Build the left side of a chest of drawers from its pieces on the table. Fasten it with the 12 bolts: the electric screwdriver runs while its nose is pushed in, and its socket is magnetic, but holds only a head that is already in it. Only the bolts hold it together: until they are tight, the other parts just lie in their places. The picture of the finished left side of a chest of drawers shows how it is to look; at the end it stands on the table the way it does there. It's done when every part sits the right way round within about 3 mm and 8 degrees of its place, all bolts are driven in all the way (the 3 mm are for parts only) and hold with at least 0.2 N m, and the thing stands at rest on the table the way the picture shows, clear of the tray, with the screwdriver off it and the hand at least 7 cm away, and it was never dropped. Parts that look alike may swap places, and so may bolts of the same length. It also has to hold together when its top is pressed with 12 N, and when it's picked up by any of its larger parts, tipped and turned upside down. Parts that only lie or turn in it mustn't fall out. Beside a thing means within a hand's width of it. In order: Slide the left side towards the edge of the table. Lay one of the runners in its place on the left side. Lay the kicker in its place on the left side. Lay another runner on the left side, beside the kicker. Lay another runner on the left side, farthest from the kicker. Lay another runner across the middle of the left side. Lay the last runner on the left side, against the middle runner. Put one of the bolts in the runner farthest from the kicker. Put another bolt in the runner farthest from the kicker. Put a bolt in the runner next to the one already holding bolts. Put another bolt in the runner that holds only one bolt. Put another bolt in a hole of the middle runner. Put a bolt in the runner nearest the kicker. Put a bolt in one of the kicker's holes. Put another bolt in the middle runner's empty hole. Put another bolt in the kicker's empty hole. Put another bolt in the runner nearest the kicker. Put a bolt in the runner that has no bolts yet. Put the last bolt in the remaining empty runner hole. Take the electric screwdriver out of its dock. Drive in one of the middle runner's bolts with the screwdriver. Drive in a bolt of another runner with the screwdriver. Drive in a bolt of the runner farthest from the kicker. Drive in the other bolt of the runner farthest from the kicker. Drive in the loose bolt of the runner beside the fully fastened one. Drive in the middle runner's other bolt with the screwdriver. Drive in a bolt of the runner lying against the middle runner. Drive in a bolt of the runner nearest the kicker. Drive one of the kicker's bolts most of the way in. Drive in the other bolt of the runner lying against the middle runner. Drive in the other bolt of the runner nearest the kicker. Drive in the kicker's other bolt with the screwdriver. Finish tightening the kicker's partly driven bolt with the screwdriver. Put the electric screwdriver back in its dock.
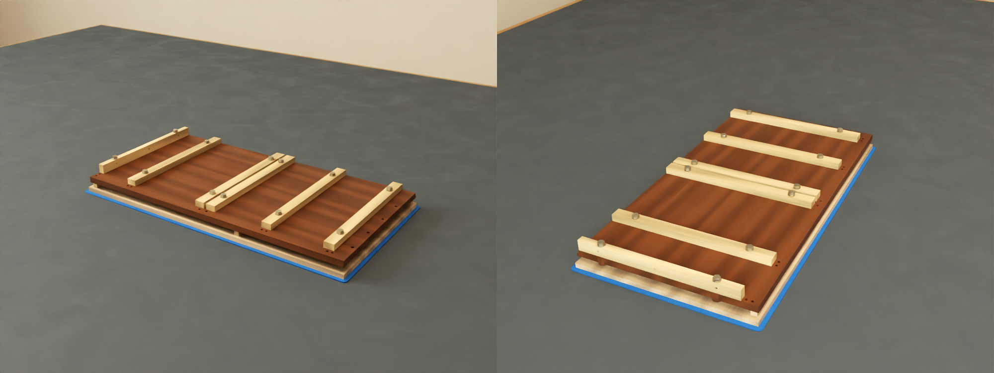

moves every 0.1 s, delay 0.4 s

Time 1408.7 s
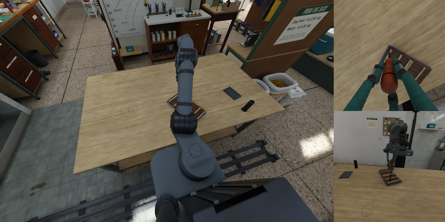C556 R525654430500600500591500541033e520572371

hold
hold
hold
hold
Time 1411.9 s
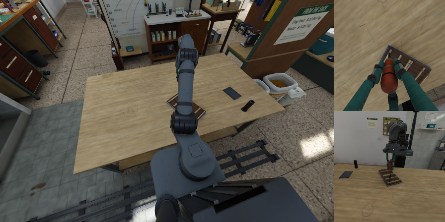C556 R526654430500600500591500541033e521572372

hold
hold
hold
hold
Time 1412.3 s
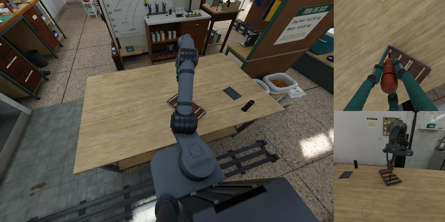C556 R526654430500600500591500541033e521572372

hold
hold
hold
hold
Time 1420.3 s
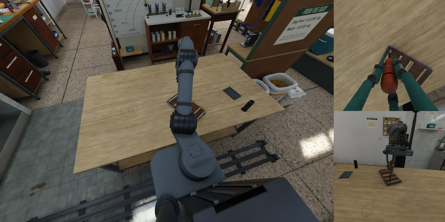C556 R526657430500600500591500541033e521573372

hold
hold
hold
hold
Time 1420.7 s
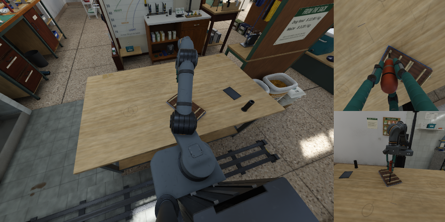C556 R526657430500600500591500541033e521573372

hold
hold
hold
hold
hold
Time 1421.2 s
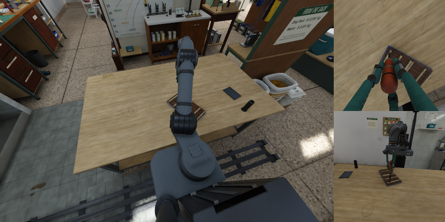C556 R526657430500600500591500541033e521573372

hold
hold
hold
hold
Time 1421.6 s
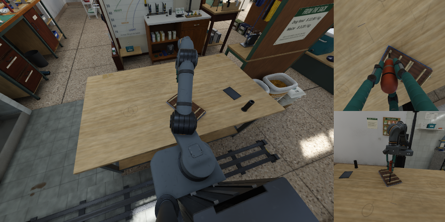C556 R526657430500600500591500541033e521573372

hold
hold
hold
hold
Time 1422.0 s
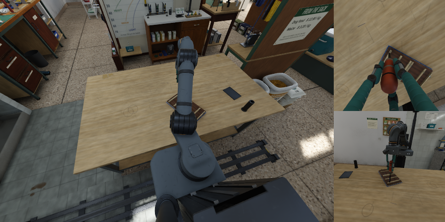C556 R526657430500600500591500541033e521573372

hold
hold
hold
hold
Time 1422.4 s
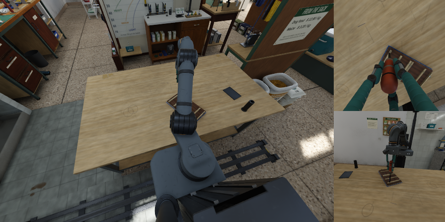C556 R526657430500600500591500541033e521573372

hold
hold
R500504500
R500502500
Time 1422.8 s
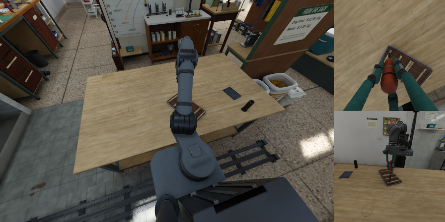C556 R526657430500600500591500541033e521573372

R499501500
R499500500
R499500500
R500499500
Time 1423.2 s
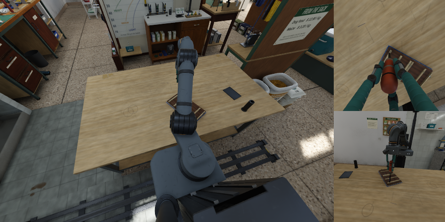C556 R526657430500600500591500541033e521573372

R500498500
R499496499
R496491497
R492486493500498500500
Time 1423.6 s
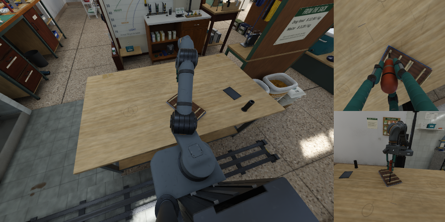C556 R526656430500600500591500541033e521573372

R485487486500494500500
R478489480500489500500
R472493475500485500500
R469495472500483500500
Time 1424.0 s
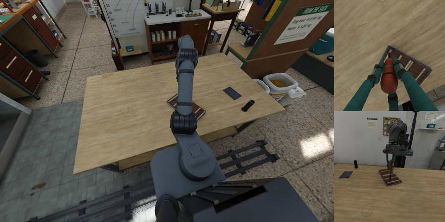C556 R524653428500600500591500542033e520570370

R470497473499483499500
R473497476499485499500
R478499481499489500500
R485500486499494501500
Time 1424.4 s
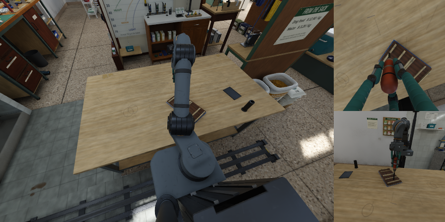C556 R515651420499600501582500557033e512561361

R493500492
R498499497500499500500
hold
hold
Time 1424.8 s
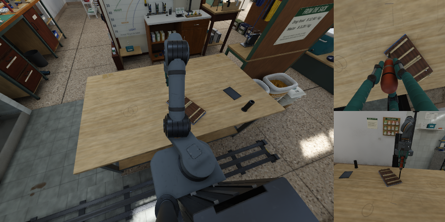C556 R503650410500600500569500572033e506557355

hold
hold
hold
hold
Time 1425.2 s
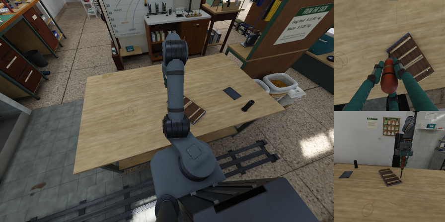C556 R503650410500600500568500573033e505556354

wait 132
R501500500
R502500501
R504501501
R505502501
R504504501
R503505501
R502504500
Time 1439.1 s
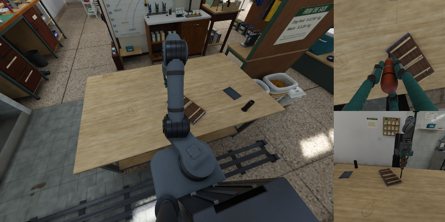C556 R503651410500600500568500573033e506557354

R501502500
R500500500
hold
hold
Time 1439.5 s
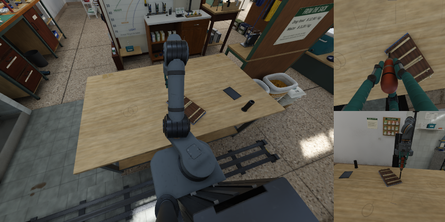C556 R505653410500600500568500573033e507557355

hold
hold
hold
hold
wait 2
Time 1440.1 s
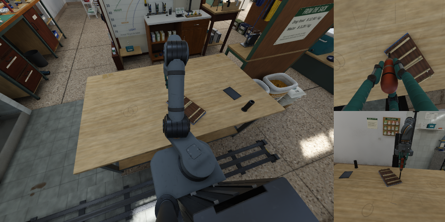C556 R505653410500600500568500573033e506558355

hold
hold
hold
hold
hold
hold
hold
hold
hold
hold
hold
hold
hold
hold
hold
hold
hold
hold
hold
R501499500
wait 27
R500500500
R500501500
R500501499e502504499
R500500499
hold
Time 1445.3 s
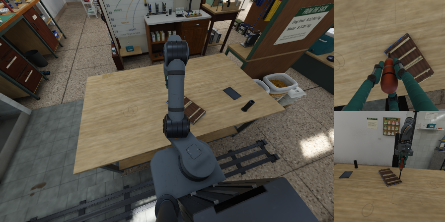C556 R505654411500600500568500573033e507558356

hold
hold
hold
hold
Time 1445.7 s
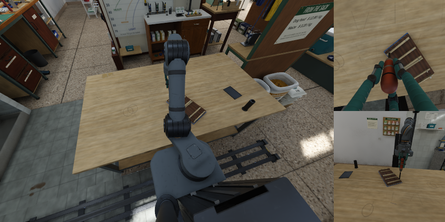C556 R505652410500600500568500573033e507557355

hold
hold
hold
hold
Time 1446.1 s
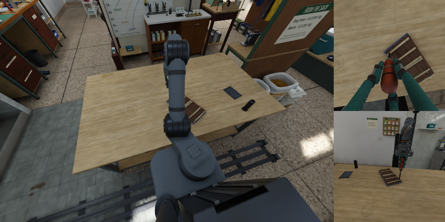C556 R505652411500600501568499573033e507557355

hold
hold
hold
hold
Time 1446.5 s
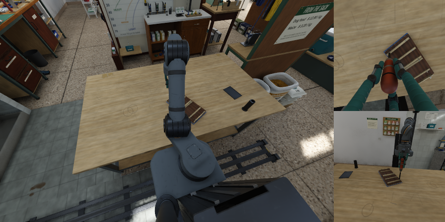C556 R505652411501600501568499573033e507557355

hold
hold
hold
hold
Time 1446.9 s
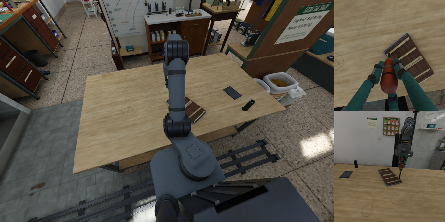C556 R505652411501600501568499573033e507557355

hold
hold
hold
hold
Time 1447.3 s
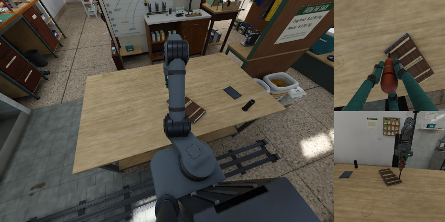C556 R505652411500600501568499573033e507557355

hold
hold
hold
hold
